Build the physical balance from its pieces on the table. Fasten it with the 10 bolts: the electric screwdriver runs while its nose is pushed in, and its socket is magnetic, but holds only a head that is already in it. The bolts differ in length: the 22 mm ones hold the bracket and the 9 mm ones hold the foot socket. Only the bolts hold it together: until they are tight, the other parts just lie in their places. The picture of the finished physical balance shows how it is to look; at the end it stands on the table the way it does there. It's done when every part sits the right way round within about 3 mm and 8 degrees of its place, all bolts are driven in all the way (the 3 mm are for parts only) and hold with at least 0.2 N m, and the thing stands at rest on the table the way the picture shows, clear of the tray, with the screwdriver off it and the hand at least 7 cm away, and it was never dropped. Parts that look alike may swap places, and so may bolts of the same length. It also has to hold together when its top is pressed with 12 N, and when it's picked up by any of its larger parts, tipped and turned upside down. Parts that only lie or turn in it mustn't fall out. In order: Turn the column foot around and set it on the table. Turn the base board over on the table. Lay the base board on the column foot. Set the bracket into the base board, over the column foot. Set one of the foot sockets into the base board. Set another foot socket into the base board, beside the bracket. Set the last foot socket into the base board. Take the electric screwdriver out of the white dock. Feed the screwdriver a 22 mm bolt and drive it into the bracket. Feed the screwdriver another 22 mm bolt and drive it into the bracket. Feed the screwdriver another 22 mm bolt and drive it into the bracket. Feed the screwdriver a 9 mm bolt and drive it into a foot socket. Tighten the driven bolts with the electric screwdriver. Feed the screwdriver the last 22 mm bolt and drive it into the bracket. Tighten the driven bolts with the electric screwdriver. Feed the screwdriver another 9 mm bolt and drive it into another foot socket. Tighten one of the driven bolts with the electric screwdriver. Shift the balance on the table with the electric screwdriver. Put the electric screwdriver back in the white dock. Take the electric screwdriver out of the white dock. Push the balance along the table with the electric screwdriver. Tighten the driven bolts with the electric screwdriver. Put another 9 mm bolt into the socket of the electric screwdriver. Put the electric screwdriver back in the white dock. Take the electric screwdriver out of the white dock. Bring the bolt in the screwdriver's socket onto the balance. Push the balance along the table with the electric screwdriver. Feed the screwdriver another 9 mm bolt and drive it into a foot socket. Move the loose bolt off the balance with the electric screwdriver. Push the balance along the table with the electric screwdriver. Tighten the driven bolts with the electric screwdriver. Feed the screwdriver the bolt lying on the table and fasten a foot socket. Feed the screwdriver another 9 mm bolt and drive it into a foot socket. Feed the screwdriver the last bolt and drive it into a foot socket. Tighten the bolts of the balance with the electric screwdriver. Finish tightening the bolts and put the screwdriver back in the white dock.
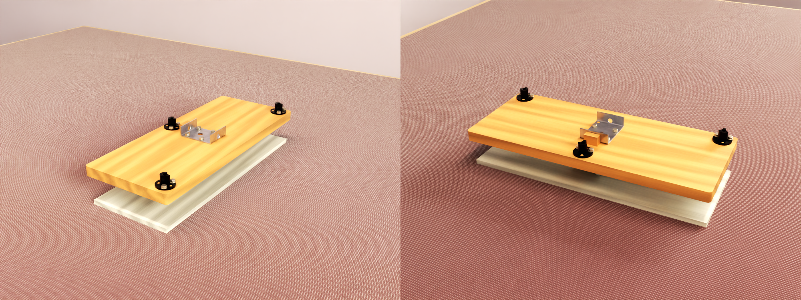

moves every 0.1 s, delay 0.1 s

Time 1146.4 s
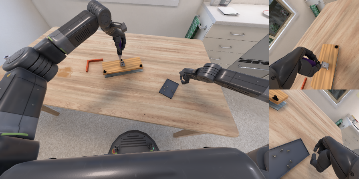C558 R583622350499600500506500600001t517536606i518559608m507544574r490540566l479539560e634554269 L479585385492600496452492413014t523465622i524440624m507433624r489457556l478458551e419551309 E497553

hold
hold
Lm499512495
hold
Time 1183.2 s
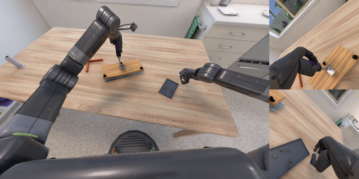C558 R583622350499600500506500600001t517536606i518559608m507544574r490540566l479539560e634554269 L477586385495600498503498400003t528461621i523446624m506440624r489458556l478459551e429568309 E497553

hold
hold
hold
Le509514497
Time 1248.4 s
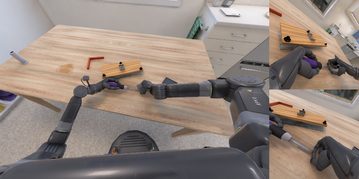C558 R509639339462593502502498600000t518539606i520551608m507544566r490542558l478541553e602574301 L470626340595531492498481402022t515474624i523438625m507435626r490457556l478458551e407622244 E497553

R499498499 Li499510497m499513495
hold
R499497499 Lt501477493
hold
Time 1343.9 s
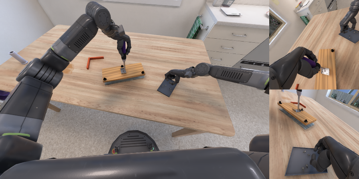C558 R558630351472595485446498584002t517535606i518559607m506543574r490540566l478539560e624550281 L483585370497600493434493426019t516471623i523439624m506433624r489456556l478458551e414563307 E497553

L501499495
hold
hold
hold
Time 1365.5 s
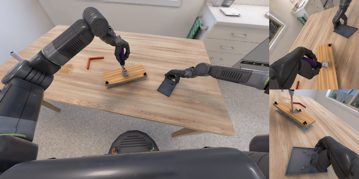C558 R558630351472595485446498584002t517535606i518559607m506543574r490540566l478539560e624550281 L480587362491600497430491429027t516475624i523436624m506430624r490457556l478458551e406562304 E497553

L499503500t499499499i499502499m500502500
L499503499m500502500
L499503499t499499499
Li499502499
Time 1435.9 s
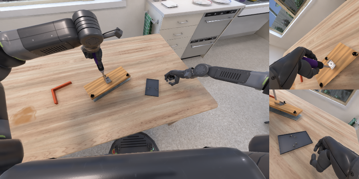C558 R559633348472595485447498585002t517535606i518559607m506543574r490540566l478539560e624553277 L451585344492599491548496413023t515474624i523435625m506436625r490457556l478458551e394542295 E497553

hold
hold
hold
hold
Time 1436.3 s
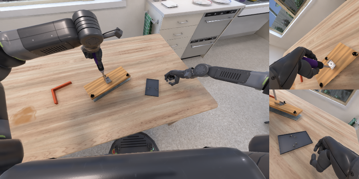C558 R559633348472595485447498585002t517535606i518559607m506543574r490540566l478539560e624553277 L451585344492599491548496413023t515474624i523435625m506436625r490457556l478458551e394542295 E497553

hold
hold
hold
hold
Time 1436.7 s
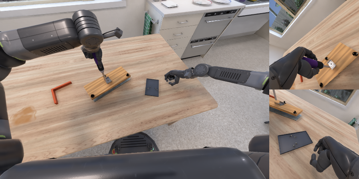C558 R559633348472595485447498585002t517535606i518559607m506543574r490540566l478539560e624553277 L451585344492599491548496413023t515474624i523435625m506436625r490457556l478458551e394542295 E497553

hold
hold
hold
hold
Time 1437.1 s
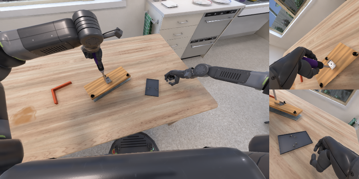C558 R559633348472595485447498585002t517535606i518559607m506543574r490540566l478539560e624553277 L451585344492599491548496413023t515474624i523435625m506436625r490457556l478458551e394542295 E497553

hold
Lt502476492
L500498499
L504498497e503495502
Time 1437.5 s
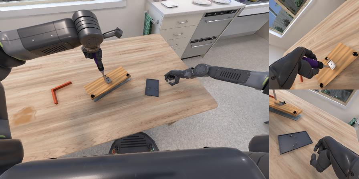C558 R559633348472595485447498585002t517535606i518559607m506543574r490540566l478539560e624553277 L451585344492599491548496413023t515474624i523435625m506436625r490457556l478458551e394542295 E497553

L507500496e505492503
L505506496e503493501
L501510497
hold
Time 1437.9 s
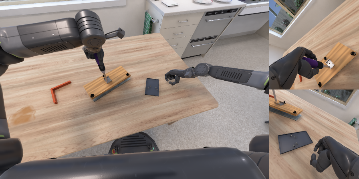C558 R559632348472595485447498585002t517535606i518559607m506543574r490540566l478539560e624552277 L453586343492599492548497412023t515474624i523435625m506436625r490457556l478458551e395539295 E497553

L498503499
hold
hold
hold
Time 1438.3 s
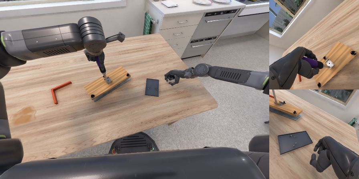C558 R559633348472595485447498585002t517535606i518559607m506543574r490540566l478539560e624553277 L453588343492599492548496413023t515474624i523435625m506436625r490457556l478458551e395540295 E497553

hold
hold
hold
hold
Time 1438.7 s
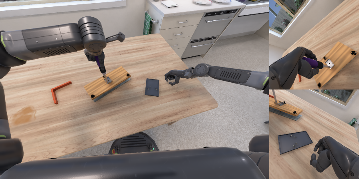C558 R559633348472595485447498585002t517535606i518559607m506543574r490540566l478539560e624553277 L453588343492599492548496413023t515474624i523435625m506436625r490457556l478458551e395540295 E497553

hold
hold
hold
hold
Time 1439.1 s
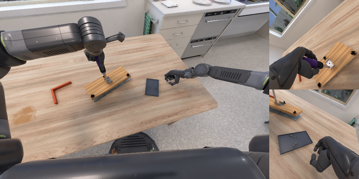C558 R559633348472595485447498585002t517535606i518559607m506543574r490540566l478539560e624553277 L453588343492599492548496413023t515474624i523435625m506436625r490457556l478458551e395540295 E497553

hold
Li498515495
hold
hold
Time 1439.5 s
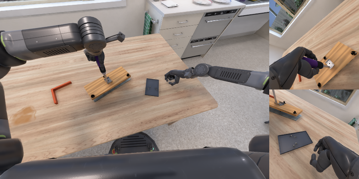C558 R559633348472595485447498585002t517535606i518559607m506543574r490540566l478539560e624553277 L453588343492599492548496413023t515474624i523435625m506436625r490457556l478458551e395540295 E497553

hold
hold
L499499500
L499500501
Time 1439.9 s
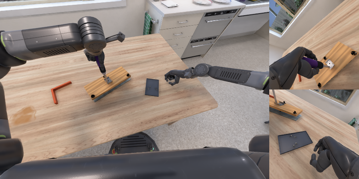C558 R559633348472595485447498585002t517535606i518559607m506543574r490540566l478539560e624553277 L453588344492599492548496413023t515474624i523435625m506436625r490457556l478458551e395540295 E497553

L499500501
L500500500500503499500
L500500499500509499500
L500500498500515500500
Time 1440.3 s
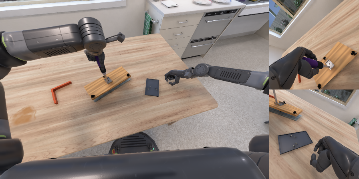C558 R559633348472595485447498585002t517535606i518559607m506543574r490540566l478539560e624553277 L453589344492599492546496411023t515474624i523435625m506436625r490457556l478458551e395541295 E497553

L500500498500518500500t502476492
L500500498500519500500
L499499498500520500500e486500489
L499499497500520500500
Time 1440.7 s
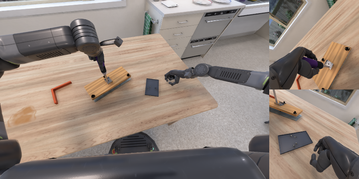C558 R559633348472595485447498585002t517535606i518559607m506543574r490540566l478539560e624553277 L453589344490599494523496403023t514474624i523435625m506436625r490457556l478458551e391542292 E497553

L499500497500520500500
L499500497500520500500
L499500498500520499500
L498500498500519499500
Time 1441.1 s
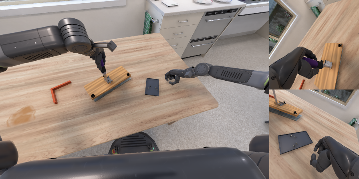C558 R559632347472595485447498585002t517535606i518559607m506543574r490540566l478539560e624552277 L453588343488599496494496400023t514474624i523435625m506436625r490457556l478458551e385541287 E497553

L498500498500519500500
L499500498500520500500e490502489
L500500498500520500500
L499500497500519499500
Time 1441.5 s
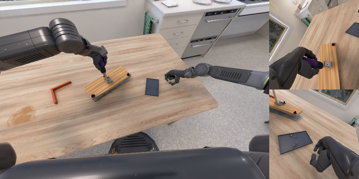C558 R559632348472595485447498585002t517535606i518559607m506543574r490540566l478539560e624553277 L453588343488599499467495406023t514474624i523435625m506436625r490457556l478458551e381543283 E497553

L499500497500520499500
L498500498500515500500
L499500499500507500500
hold
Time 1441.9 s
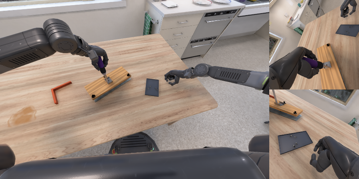C558 R559633348472595485447498585002t517535606i518559607m506543574r490540566l478539560e624553278 L453589343488599503446496416023t514473624i523435625m506436625r490457556l478458551e378545281 E497553

hold
hold
hold
hold
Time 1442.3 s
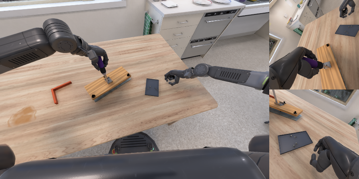C558 R559633348472595485447498585002t517535606i518559607m506543574r490540566l478539560e624553278 L453589343488599503446496416023t514474624i523436625m506436625r490457556l478458551e378545280 E497553

hold
hold
Lt503476492
hold
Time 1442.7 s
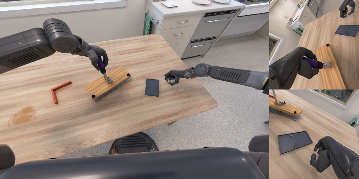C558 R559633348472595485447498585002t517535606i518559607m506543574r490540566l478539560e624553278 L453589343488599503446496416023t514474624i523436625m506436625r490457556l478458551e378546280 E497553

hold
hold
hold
hold
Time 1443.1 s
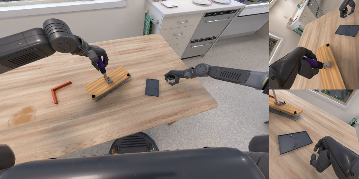C558 R559633348472595485447498585002t517535606i518559607m506543574r490540566l478539560e624553278 L453589343488599503446496416023t514473624i523436625m506436625r490457556l478458551e378546280 E497553

hold
hold
L500498498
L501495496499500500500
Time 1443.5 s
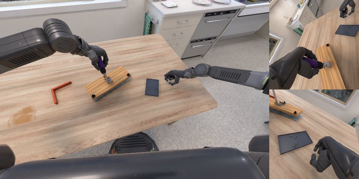C558 R559633348472595485447498585002t517535606i518559607m506543574r490540566l478539560e624553278 L453589343488599503446496416023t514473624i523436625m506436625r490457556l478458551e378546280 E497553

L502494496t504476492
L502493496
L502494497
Lt503476492
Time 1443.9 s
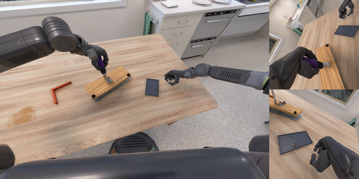C558 R559633348472595485447498585002t517535606i518559607m506543574r490540566l478539560e624553277 L454587342488599502446495416023t514474624i523435625m506436625r490457556l478458551e379545280 E497553

hold
hold
hold
hold
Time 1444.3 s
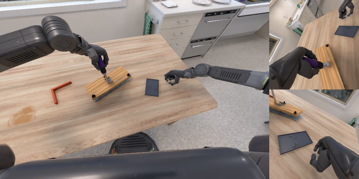C558 R559633348472595485447498585002t517535606i518559607m506543574r490540566l478539560e624553277 L454587342488599502446495416023t514474624i523435625m506436625r490457556l478458551e379545281 E497553

hold
hold
hold
hold
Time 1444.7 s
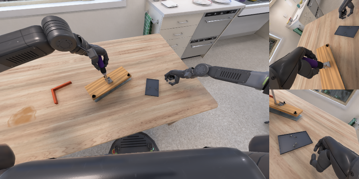C558 R559633348472595485447498585002t517535606i518559607m506543574r490540566l478539560e624553277 L454587342488599502446495416023t514474624i523435625m506436625r490457556l478458551e379545281 E497553

hold
hold
hold
hold
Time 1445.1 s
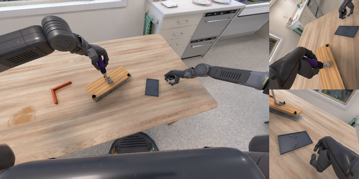C558 R559633348472595485447498585002t517535606i518559607m506543574r490540566l478539560e624553277 L454587342488599502446495416023t514474624i523435625m506436625r490457556l478458551e379545281 E497553

hold
hold
hold
hold
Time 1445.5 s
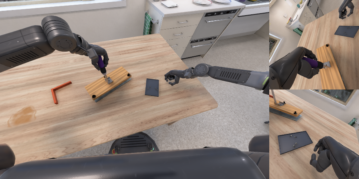C558 R559633348472595485447498585002t517535606i518559607m506543574r490540566l478539560e624553277 L454587342488599502446495416023t514474624i523435625m506436625r490457556l478458551e379545281 E497553

hold
hold
hold
hold
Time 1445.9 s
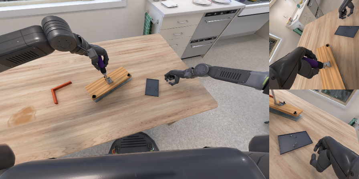C558 R559633348472595485447498585002t517535606i518559607m506543574r490540566l478539560e624553277 L454587342488599502446495416023t514474624i523435625m506436625r490457556l478458551e379545281 E497553

hold
hold
hold
hold
